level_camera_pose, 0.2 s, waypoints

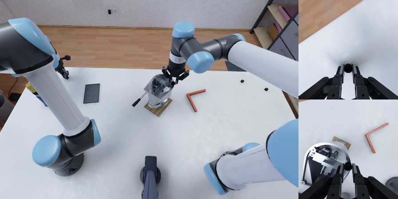R 125 623 510, 1 100 0, 98 -1 -21, 19. L -579 822 713, 0 100 -1, 85 0 -53, 19. Camera 850, 0 85 53, 100 0 0
R531656378501600500598499479019 L355706428500600499585500447019

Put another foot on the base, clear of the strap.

R531656378501600500598499479034 L355703428500600499585500447011
